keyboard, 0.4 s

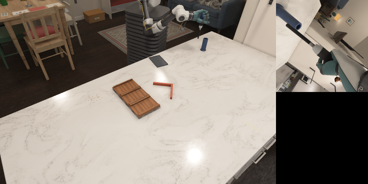R 524 552 1382, 84 4 -54, 54 10 84, 0, tips 35 62 104, 20 36 70, 5 35 70, -9 31 65, -23 36 55. Base. Camera 832, -1 67 74, 100 1 0

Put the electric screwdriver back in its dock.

> d47 f2 w23 e1
